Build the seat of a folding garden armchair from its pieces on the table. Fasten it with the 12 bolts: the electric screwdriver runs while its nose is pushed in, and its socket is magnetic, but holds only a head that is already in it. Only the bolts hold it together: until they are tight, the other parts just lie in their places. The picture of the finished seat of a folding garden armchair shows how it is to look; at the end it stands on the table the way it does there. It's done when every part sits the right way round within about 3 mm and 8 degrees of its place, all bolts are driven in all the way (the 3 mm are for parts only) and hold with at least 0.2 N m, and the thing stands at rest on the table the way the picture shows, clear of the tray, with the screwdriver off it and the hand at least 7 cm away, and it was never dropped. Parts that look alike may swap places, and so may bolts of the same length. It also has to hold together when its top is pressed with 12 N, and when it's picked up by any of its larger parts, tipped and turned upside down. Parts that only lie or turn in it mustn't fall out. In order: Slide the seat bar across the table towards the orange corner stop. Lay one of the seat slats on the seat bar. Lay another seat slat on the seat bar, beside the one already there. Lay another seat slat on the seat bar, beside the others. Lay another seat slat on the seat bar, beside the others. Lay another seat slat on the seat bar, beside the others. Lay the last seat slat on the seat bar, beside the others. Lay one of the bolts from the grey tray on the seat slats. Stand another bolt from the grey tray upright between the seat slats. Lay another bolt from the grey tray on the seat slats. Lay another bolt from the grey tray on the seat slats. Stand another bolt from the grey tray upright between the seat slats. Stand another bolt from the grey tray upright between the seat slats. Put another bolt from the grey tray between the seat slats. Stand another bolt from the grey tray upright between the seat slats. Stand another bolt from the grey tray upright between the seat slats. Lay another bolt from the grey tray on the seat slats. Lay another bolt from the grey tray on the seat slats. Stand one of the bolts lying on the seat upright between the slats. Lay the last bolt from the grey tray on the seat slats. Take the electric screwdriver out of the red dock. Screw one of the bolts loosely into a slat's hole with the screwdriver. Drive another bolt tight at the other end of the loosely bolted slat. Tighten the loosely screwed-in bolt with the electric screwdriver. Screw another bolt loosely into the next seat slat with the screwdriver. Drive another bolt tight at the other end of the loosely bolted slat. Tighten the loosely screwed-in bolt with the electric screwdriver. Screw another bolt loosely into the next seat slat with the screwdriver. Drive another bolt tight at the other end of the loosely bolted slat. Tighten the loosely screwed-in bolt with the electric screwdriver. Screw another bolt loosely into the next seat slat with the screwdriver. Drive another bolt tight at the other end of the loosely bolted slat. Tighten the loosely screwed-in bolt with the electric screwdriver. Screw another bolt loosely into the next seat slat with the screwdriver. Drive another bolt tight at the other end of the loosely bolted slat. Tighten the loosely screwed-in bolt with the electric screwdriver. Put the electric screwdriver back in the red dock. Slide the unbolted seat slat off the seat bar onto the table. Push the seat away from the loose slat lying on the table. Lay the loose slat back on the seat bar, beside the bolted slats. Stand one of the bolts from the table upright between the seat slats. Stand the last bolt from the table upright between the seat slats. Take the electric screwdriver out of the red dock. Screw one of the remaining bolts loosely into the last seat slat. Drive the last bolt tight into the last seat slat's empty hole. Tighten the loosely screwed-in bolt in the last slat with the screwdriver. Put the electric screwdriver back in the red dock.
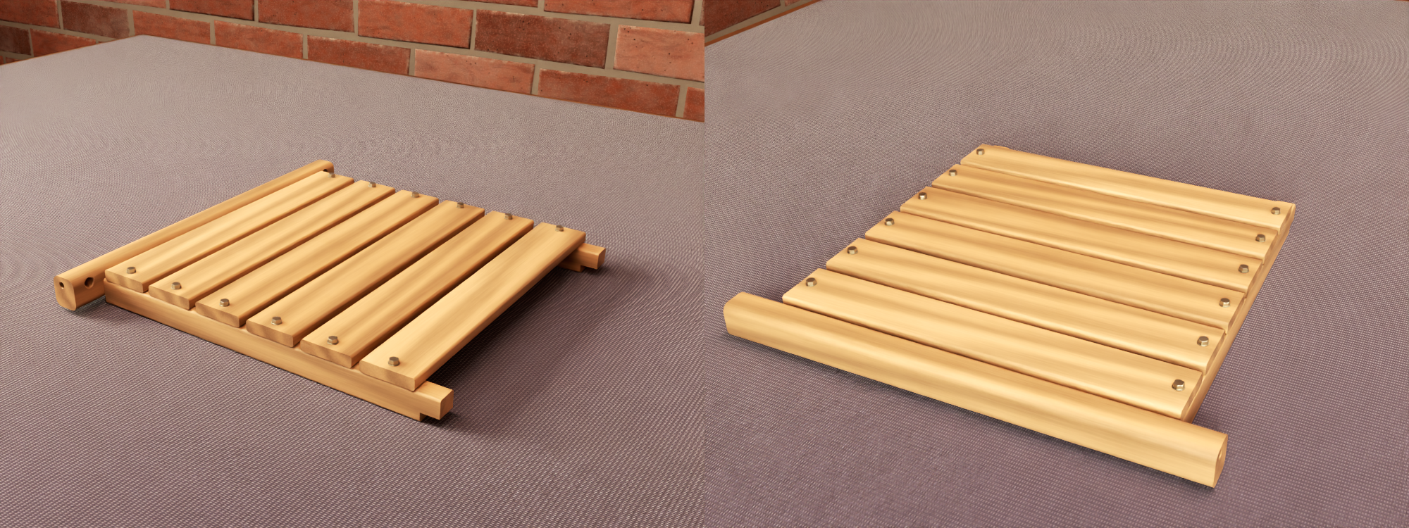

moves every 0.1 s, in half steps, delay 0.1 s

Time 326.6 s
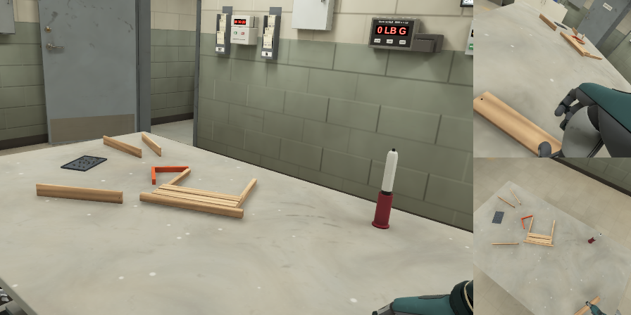C517 R572615375481598491458500591030t516516607i516578607m506544574e636500308

R502530498500502500500
R504540498
R502540500
R502530500
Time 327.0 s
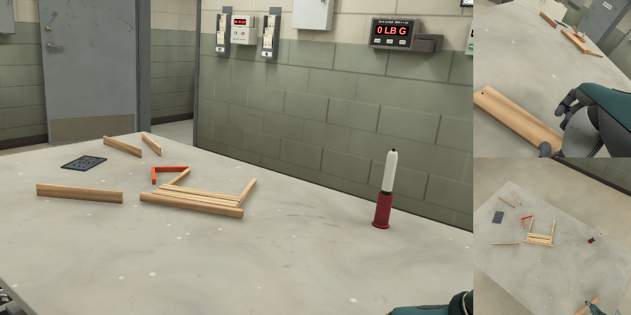C517 R573620375481598491459500591030t516516607i516578607m506544574e635502311

R500520500
R500512500
R498510500
R498508500
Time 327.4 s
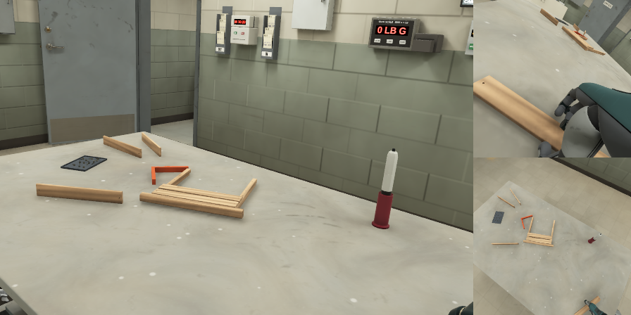C517 R573625375481598491459500591030t516516607i516578607m506544574e633505313

R500504500500500500500
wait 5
R500504500
R500506500
Rt500502500i500497501
Ri500499500
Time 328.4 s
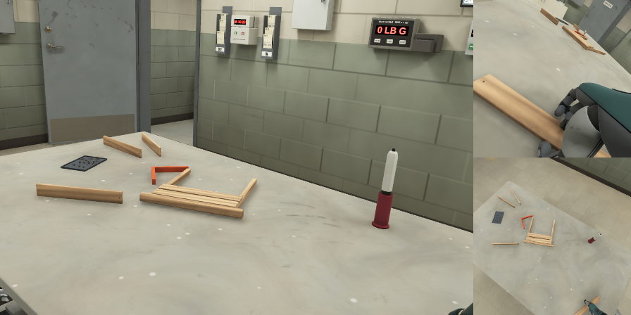C517 R573626375481598491459500591030t516516607i516578607m506544574e632506313

R500506500t500505499i500496499m500500498
Rt500510498i501492498m500500497
Rt501512497i502489497m500500497
Rm500500497
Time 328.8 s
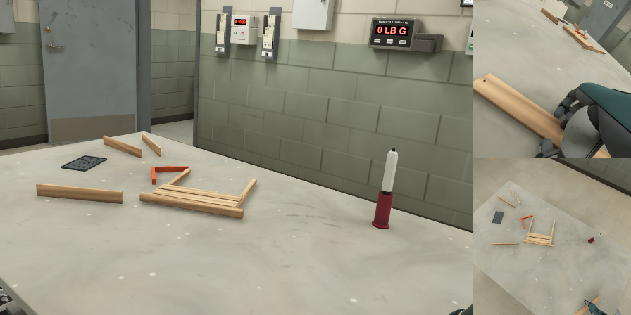C517 R573626375481598491459501591021t516522606i517572606m506544572e632506313

R500504500t501506499i501495499m500500497
R500506500t500504500i500497500m500500497
Rt500503500i500498500m500500497
Rt500502500i500499500m500500497
R500508500m500500497
